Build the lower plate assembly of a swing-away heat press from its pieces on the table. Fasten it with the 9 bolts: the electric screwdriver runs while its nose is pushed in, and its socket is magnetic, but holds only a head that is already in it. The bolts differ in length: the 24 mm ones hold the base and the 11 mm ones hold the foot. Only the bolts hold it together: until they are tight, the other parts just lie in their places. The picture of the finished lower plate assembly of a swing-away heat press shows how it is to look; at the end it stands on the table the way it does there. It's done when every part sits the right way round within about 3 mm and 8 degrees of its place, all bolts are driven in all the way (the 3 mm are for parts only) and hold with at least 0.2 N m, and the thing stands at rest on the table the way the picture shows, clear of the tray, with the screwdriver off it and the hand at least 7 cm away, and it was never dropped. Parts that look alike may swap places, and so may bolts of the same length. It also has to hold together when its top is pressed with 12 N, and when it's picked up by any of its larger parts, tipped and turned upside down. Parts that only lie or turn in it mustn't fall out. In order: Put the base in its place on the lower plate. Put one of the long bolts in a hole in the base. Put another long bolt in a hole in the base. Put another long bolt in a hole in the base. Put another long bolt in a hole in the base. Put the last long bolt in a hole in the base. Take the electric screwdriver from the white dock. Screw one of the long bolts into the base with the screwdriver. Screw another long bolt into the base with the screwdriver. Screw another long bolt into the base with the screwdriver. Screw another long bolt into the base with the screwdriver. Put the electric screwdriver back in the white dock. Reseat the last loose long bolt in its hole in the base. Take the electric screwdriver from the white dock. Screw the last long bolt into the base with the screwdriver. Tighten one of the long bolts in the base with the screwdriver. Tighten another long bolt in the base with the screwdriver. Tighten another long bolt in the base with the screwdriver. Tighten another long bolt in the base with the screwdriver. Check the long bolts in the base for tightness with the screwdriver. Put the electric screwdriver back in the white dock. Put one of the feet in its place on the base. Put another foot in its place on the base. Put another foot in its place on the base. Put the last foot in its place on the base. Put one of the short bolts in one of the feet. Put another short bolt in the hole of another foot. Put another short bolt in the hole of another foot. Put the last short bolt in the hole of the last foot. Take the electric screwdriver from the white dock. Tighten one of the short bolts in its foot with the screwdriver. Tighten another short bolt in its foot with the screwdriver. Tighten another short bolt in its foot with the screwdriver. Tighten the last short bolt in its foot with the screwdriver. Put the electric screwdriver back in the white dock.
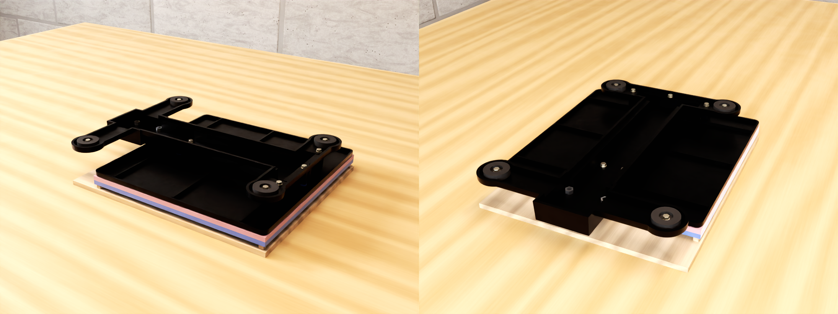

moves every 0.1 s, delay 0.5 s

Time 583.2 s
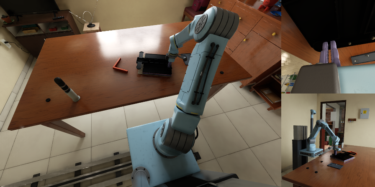C558 R555645405500600500513500599006e560544341

hold
hold
hold
hold
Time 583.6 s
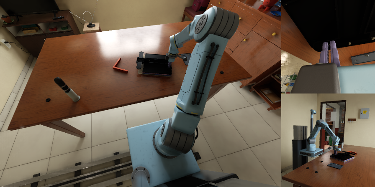C558 R555645405500600500513500599006e560544341

hold
hold
hold
hold
